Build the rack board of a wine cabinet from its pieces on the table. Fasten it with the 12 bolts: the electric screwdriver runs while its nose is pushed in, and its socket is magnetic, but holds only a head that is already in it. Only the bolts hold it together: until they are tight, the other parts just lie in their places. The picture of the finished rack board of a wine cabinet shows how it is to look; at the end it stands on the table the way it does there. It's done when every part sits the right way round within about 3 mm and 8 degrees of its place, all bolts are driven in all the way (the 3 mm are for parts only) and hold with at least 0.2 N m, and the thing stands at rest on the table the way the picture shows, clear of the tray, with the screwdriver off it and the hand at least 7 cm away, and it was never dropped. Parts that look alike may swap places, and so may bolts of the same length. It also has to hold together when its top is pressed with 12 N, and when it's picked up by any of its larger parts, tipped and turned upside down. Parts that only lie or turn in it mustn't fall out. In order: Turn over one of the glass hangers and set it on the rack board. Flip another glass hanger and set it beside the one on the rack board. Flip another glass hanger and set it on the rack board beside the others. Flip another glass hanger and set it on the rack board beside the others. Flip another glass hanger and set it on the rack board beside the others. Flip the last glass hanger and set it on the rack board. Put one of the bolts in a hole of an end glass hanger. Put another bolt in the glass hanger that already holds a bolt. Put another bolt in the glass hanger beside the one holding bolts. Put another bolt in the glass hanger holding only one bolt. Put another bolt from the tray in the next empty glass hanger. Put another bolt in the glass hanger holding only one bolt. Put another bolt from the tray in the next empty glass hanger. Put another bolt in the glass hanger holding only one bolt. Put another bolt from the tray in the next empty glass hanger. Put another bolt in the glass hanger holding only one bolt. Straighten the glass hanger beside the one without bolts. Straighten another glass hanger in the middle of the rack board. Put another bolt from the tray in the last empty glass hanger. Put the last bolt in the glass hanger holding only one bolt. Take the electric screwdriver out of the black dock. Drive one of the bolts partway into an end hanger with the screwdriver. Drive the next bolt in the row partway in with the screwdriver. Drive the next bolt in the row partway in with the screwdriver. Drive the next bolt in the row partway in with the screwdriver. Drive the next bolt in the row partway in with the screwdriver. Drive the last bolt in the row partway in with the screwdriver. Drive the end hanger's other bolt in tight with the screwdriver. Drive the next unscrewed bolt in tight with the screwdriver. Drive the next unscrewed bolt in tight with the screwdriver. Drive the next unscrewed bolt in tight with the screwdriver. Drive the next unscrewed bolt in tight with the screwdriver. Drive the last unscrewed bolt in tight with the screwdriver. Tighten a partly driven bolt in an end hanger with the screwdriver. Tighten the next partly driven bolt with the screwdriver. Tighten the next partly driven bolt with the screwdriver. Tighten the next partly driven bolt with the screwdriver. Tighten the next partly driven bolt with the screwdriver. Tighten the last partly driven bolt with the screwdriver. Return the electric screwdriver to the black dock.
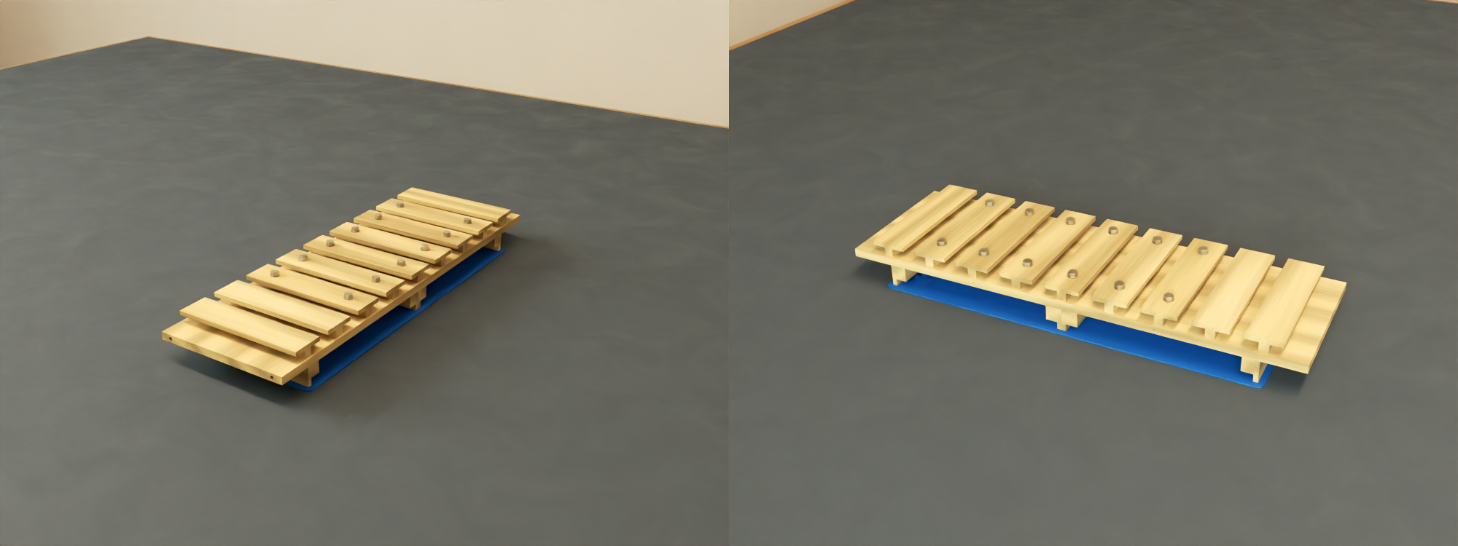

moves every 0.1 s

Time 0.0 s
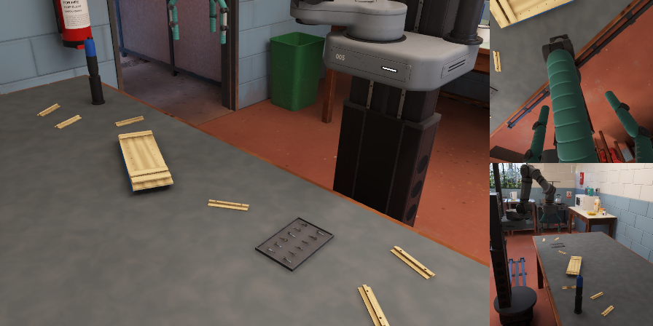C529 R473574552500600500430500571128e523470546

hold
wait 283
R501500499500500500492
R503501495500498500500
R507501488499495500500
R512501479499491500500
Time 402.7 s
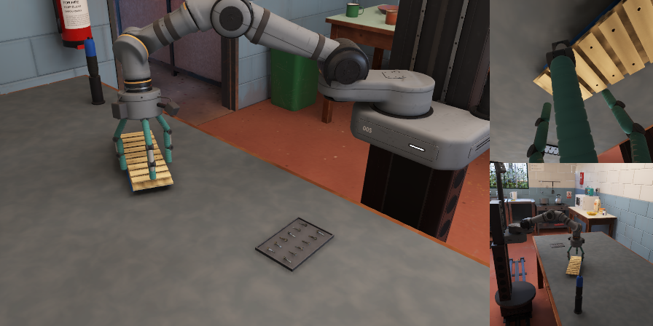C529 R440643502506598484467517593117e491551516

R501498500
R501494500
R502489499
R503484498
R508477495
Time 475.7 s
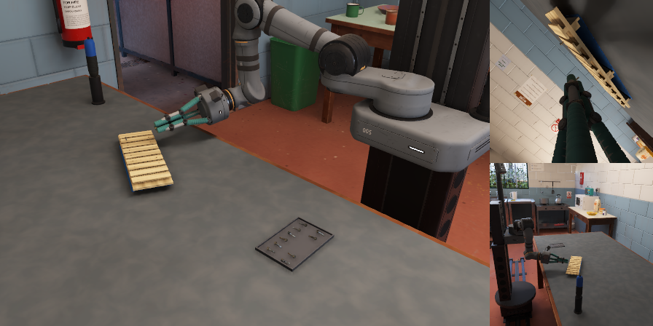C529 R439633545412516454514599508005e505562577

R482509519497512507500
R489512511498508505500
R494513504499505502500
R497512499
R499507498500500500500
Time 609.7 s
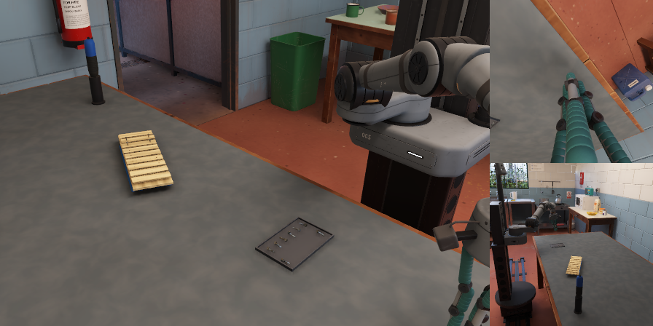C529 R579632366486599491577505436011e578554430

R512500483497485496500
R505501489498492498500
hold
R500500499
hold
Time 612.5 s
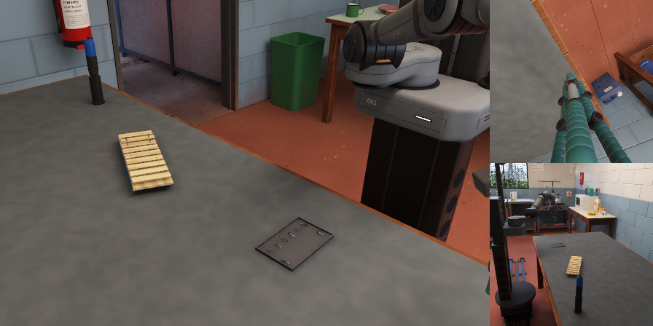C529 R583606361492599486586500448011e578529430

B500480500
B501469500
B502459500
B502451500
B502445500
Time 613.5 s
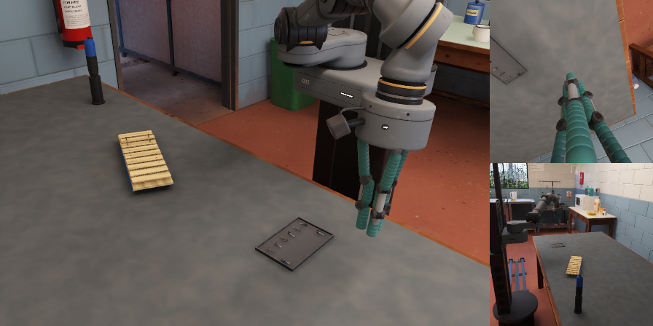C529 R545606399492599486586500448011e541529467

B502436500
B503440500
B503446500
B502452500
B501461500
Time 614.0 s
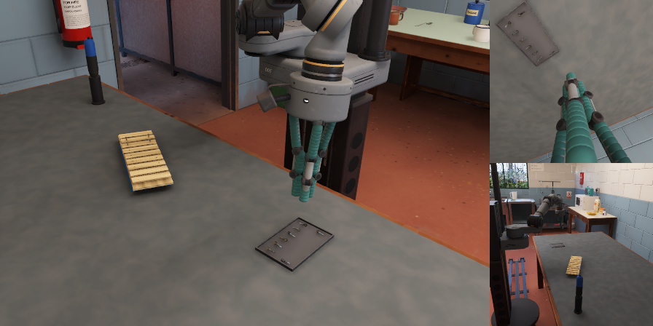C529 R524606419492599486586500448011e519529489

B501471500
B501481500
B500491500
hold
hold
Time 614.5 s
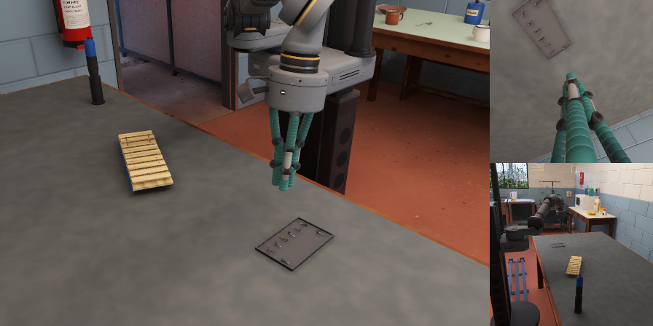C529 R517606428492599486586500448011e513529496

hold
hold
hold
hold
hold
hold
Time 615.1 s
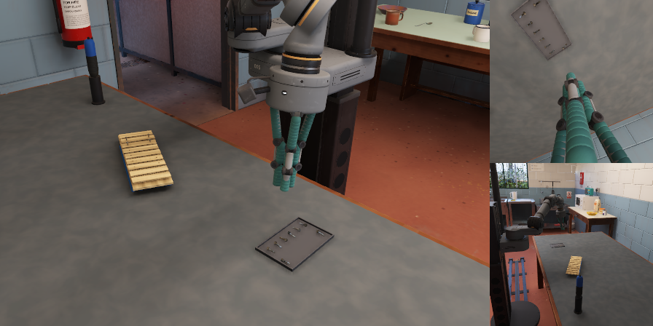C529 R517606427492599486586500448011e513529495

hold
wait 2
R500503500
R500510500
R501520501
R502532501
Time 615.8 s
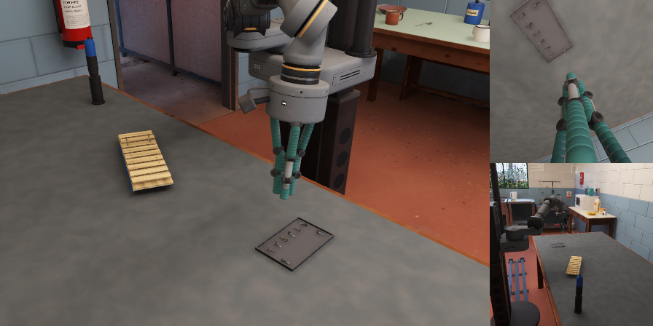C529 R517612428492599487586500448011e513531495

R503541499
R503546497
R502542496
R501531497
R501518498e500514499
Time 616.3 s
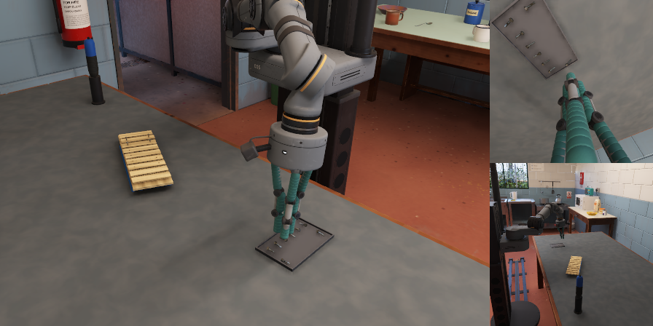C529 R518632426491599487586501448011e514542492

hold
R500501500
R500499500
hold
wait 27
R500498500
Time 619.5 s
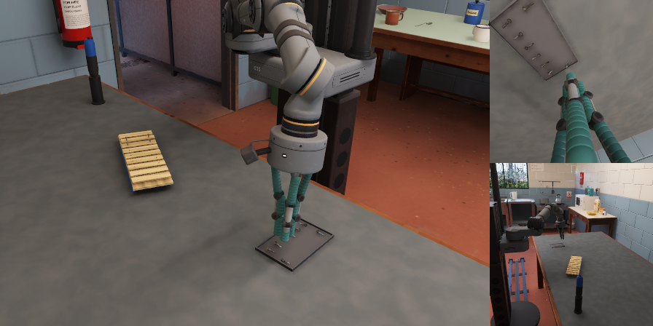C529 R518633426492599486586500448011e514544492

R500496501
R503494504501501499500
R507493508502502498500
R513495514505504497500
R519498520507507496500
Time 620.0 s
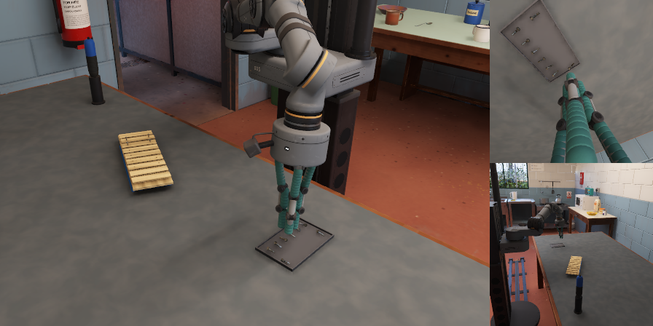C529 R521630430494599490584500445011e514541493

R526503527509509494500
R530506533510510493500
R529506533509510492500
R525505529508509493500
R517504521506507494500e500503504
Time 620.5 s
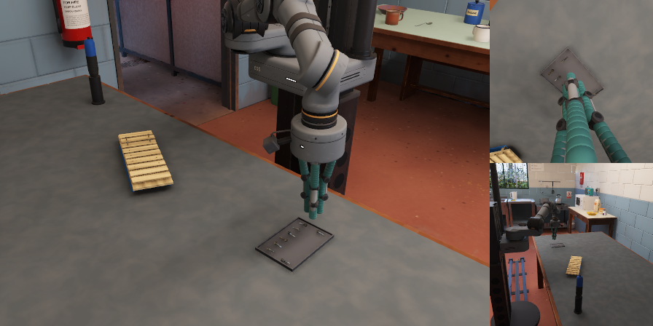C529 R536632445505600505573500432011e517539495

R511503513504504496500
R506501506503502498500
hold
hold
hold
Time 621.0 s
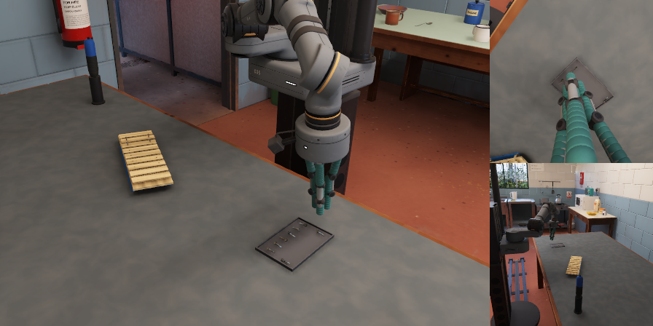C529 R539633449509599509570500429011e518540496

hold
hold
hold
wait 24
R500503500
R501511500
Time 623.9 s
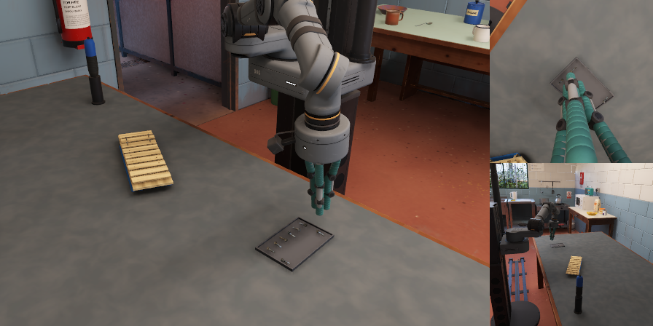C529 R539634449509599509570500429011e517541495

R501520500500499499500
R502527500500498499500
R501528499
R501521500
R499513500
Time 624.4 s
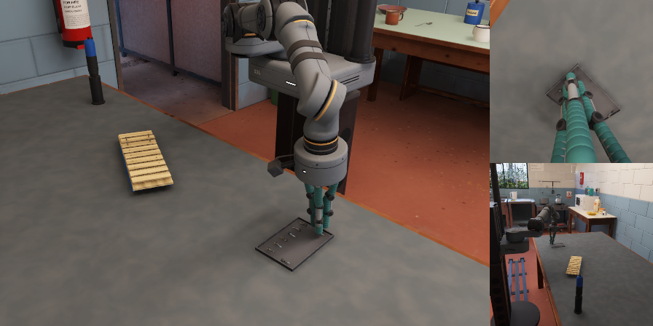C529 R540646448510599510572500430011e518548493

R499507501
R499504501
R500502500
hold
hold
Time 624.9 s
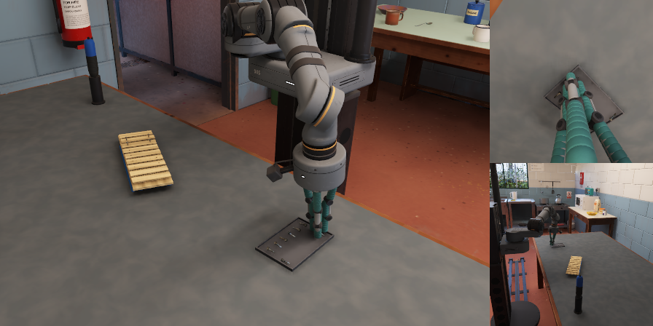C529 R539648449510599510572500430011e518549493

hold
hold
R500500500500500500496
hold
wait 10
R500499500
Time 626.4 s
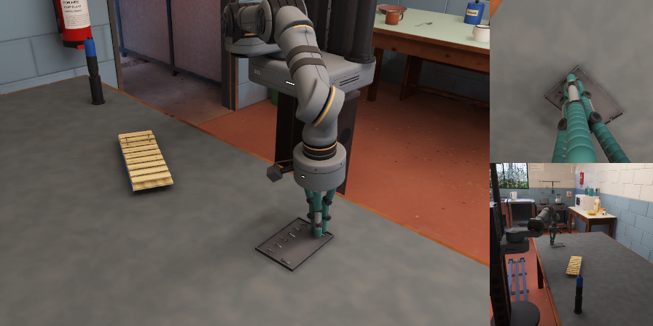C529 R539648449510599510572500430006e518549493

hold
R498499498
R496500497
R495500496
R496500496
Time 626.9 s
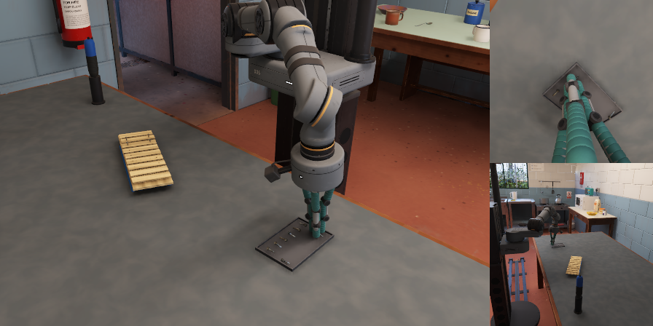C529 R538648448510599510572500430006e517549492

R497500496
R498500497
hold
R500500500500500500504
hold
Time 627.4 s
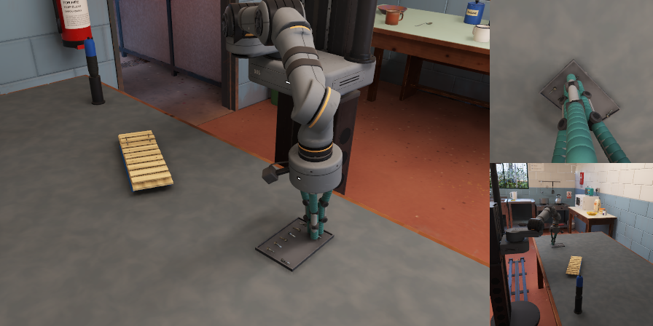C529 R537648446510599510572500430007e517550491

hold
hold
R500500500500500501500
R500501500500499505500
R500501500500499508500
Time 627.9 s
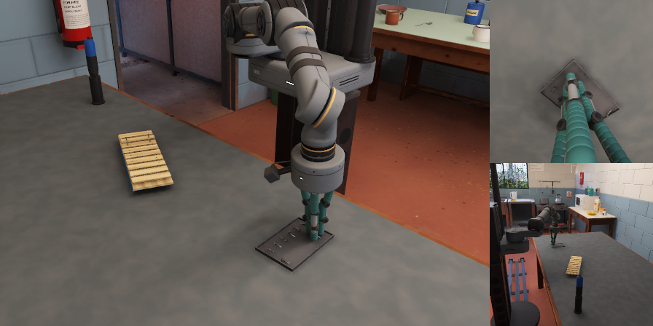C529 R537648446505599510572503431010e518550491

R500501500500499509500
R500501500500499509500
R500501500500500509500
R500500500499500507500
R500500500499500504500
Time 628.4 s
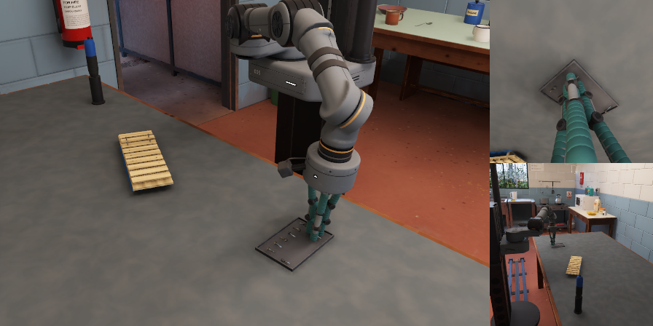C529 R537648446491599509571513431010e526550490

hold
hold
hold
hold
R500500500500500500490
hold
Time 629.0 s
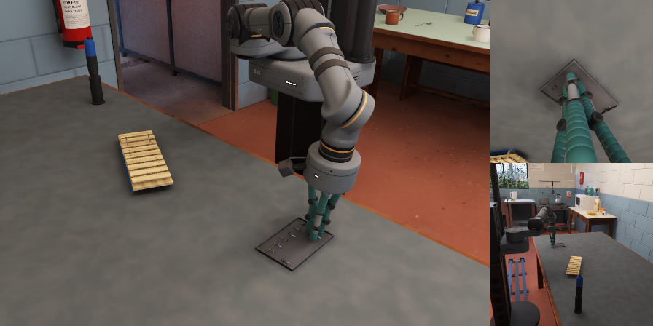C529 R537648446491599509571513431009e526550490

hold
hold
hold
hold
hold
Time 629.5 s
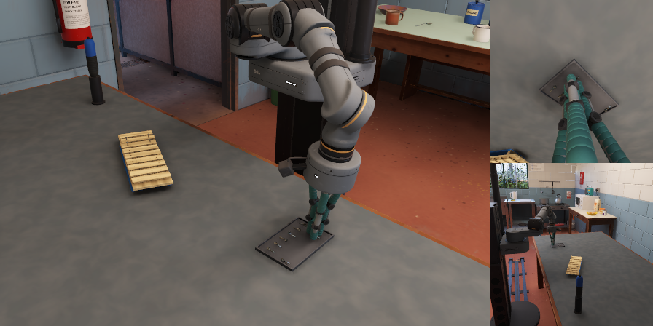C529 R537648446491599509571513431005e526550490

hold
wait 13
R500498500
R500496500
R499493502501499500500
R497490503501499501500
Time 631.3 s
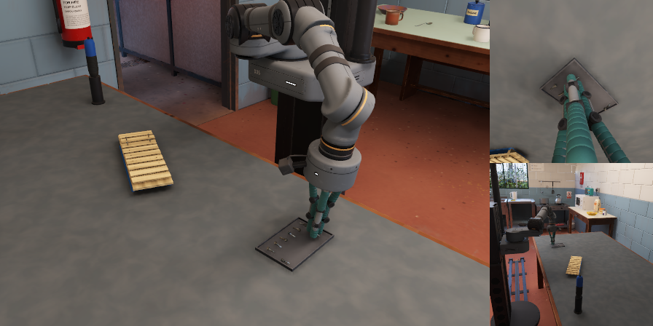C529 R537647447491599509572513431005e526549491

R491489506502497503500
R484489512504495505500
R475490517506493507500
R467493522508491509500e495494504
R463494526509489511500
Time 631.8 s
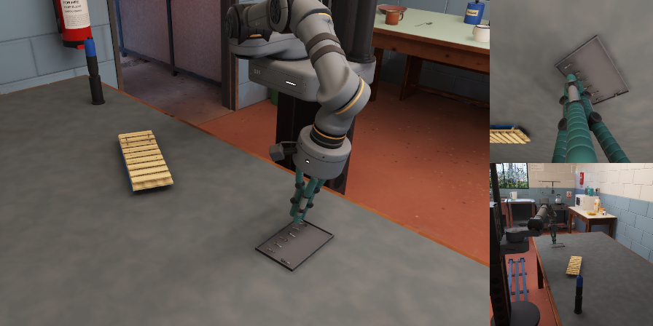C529 R526641454480597515576525441005e524544493

R462495530509489512500
R461496532508488513500
R459497531508488513500
R459498531508489513500
R460498531507489514500e498498514
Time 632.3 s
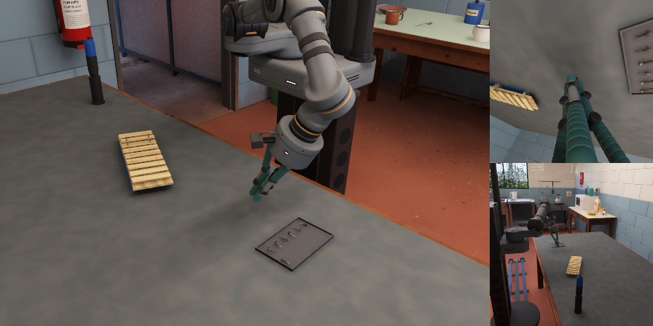C529 R505639470455587521579549463005e522539498

R459497531506488514500
R458495532505488514500
R458496531504489514500
R459498530504489515500
R459498530504489515500e499505517
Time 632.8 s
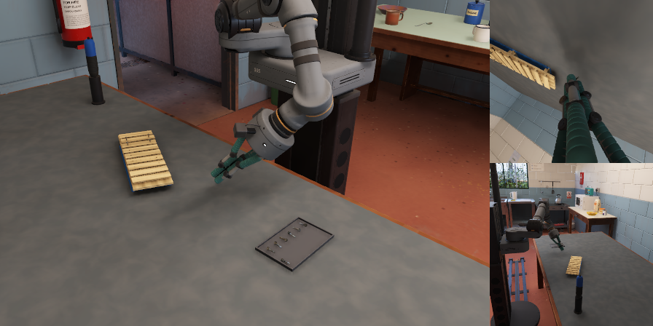C529 R482638487431570516569571484005e521538507

R459496529503488514500
R458495530502489514500
R458494530501489515500
R460494530501489515500
R461495530500488515500e497517515
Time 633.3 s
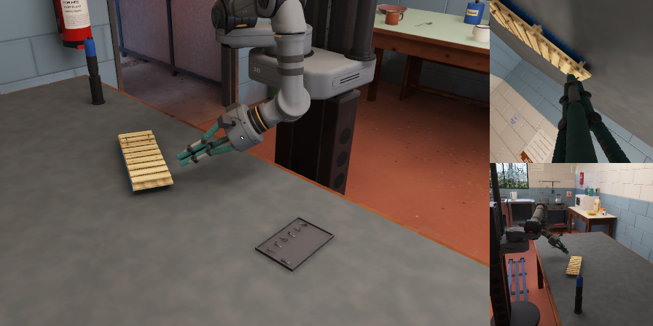C529 R460635502413549501549587500005e519541516

R459496530499488515500
R457495530499489515500
R456495530498489515500e483532507
R456496530498489515500
R459498530497489514500
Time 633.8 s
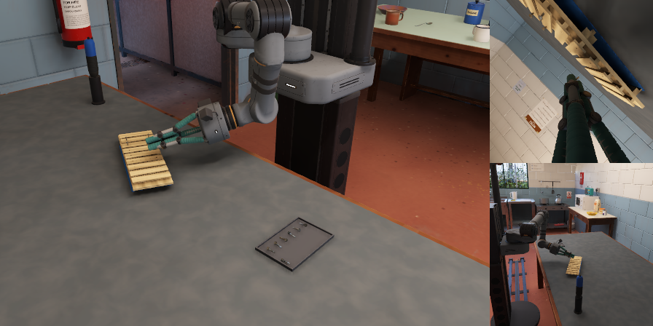C529 R438632518405524480524597506005e511557521

R463502527497489512500e462552502
R471508522497491510500
R479511517497494507500
R487512511498497505500
R494513506e487522506
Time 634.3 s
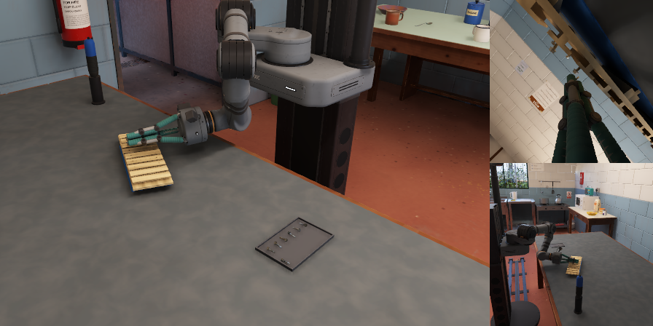C529 R424637529406509467508600503005e494581522

R498510502500499501500
R500505501
hold
R500501500
hold
hold
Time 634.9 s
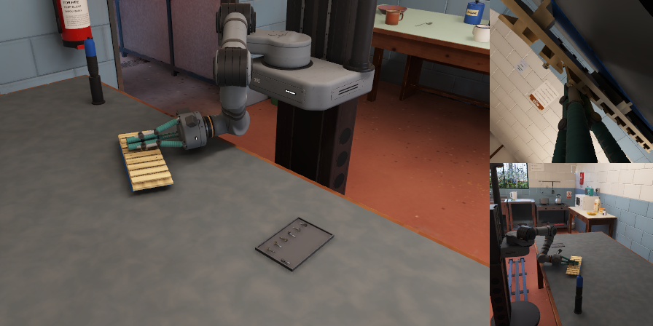C529 R423639529406508466507600503005e492584523

hold
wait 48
R501500502
R501501502499500501500
hold
R500500500
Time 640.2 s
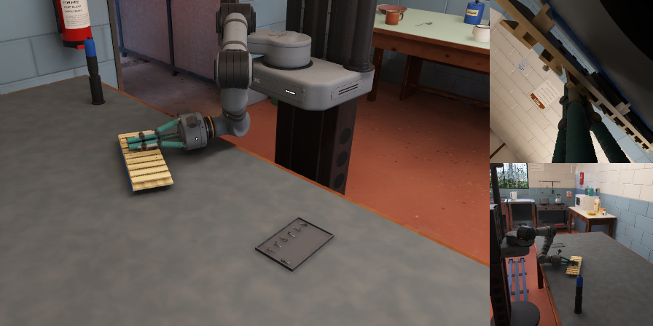C529 R424640530406507466506600502005e493586523

hold
hold
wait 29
R499500500501500499500
R499500500502500497500
R499500500502500497500
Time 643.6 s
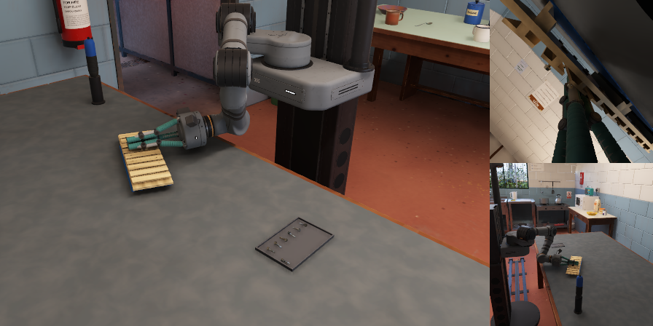C529 R423640530407509466508600504005e492584523

R499500500501500498500
hold
hold
hold
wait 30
R501499500499500500500
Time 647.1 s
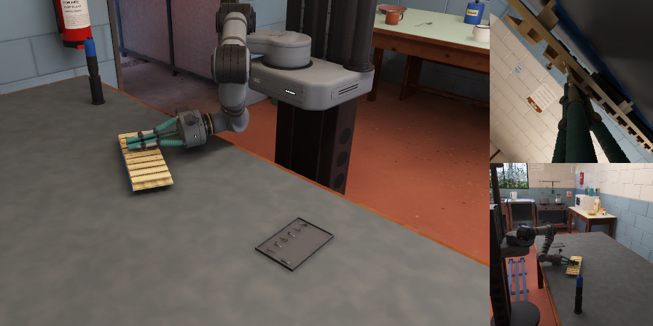C529 R423639530407511466510599504005e492582523

R501499500498500500500
hold
hold
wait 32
R500501500
R500503500
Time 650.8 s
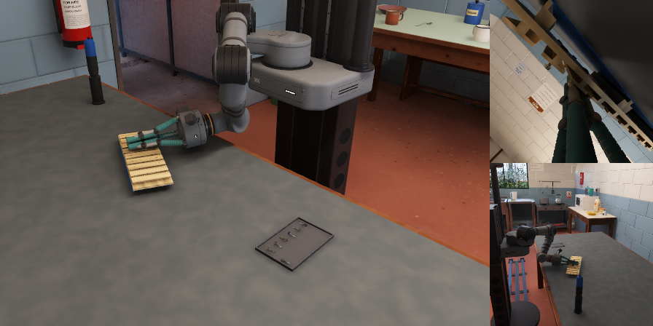C529 R423640530407511466510599503005e492583523

R500504500
hold
hold
hold
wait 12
R500500500500500500514
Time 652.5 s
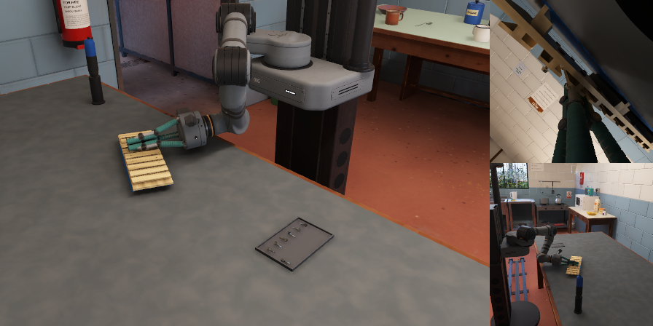C529 R423640530407511466510599503005e492584523

R500500500500500500504
hold
hold
hold
hold
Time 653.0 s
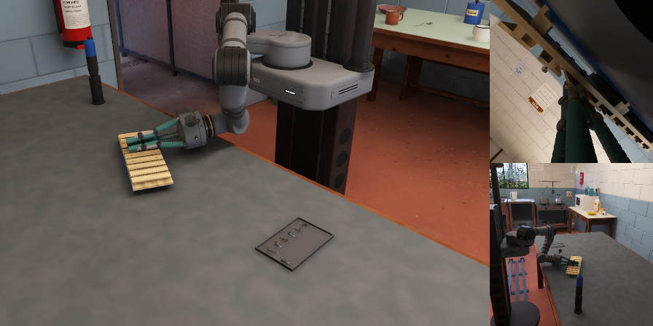C529 R423640530407511466510599503011e492584523

hold
hold
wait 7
R500499500
hold
hold
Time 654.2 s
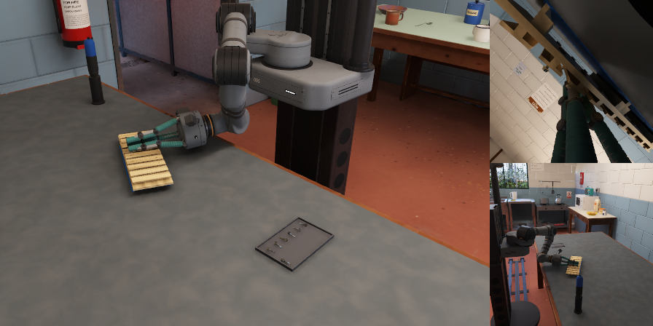C529 R423640530407511466510599503011e492583523

hold
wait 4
R500500500500500500503
hold
hold
hold
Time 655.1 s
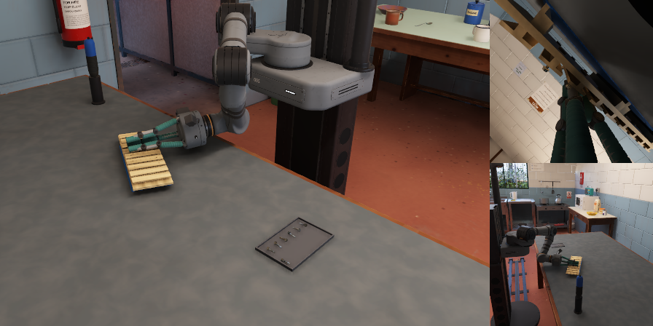C529 R423640530407511466510599503014e492583523

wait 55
R500499500
R500497501
R501494499500501499497
R505492494501502497500
R511491486502503494500
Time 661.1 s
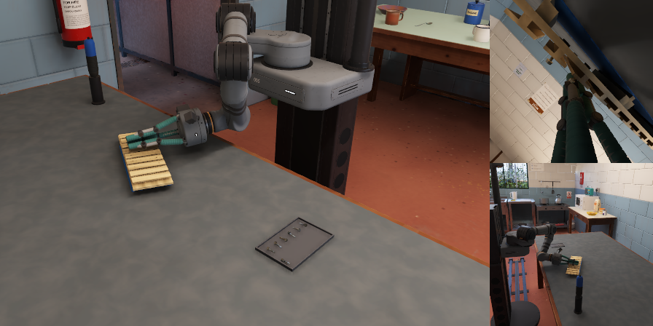C529 R424638529407513467512599503011e494579522

R519491478502506489500
R525493472503509485500
R530497467504510481500e521428503
R533499464503511478500
R535498462502511477500
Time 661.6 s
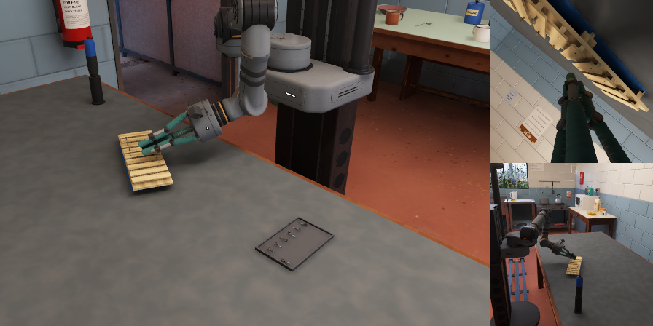C529 R438635514410540482540592504011e505547522

R536497460501511477500
R537500461500510477500
R537501461499510477500
R535500460499510478500
R535499458498509478500
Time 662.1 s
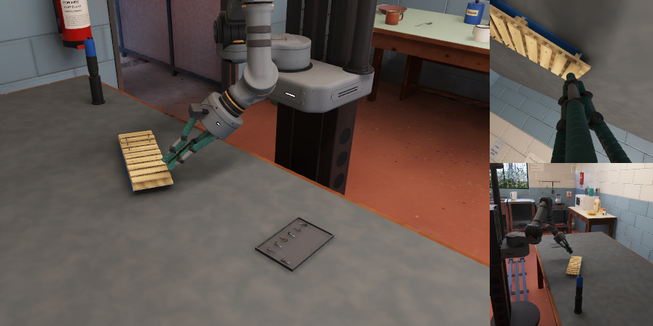C529 R457634494432573497573568493011e503527520

R535499459496509478500
R535499461495509478500
R534498461494509478500
R533497459494509478500
R532496459493509479500
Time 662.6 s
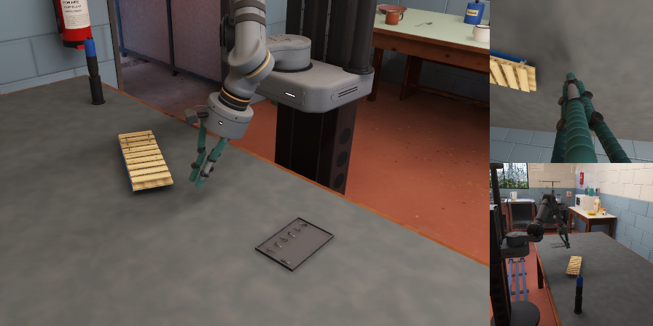C529 R475634473465594499591533475011e500521514

R531497461492508480500
R529500466492507482500
R524501472493506485500
R517501480495504490500
R510500488496502494500
